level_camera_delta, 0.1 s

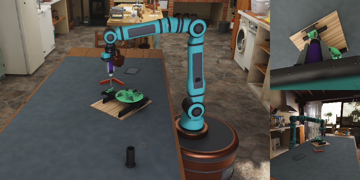R -152 639 1653, -1 100 0, 81 1 59, 29. Base. Camera 846, 0 43 90, 100 -1 0

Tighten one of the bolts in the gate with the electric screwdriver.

R500507499500500500471
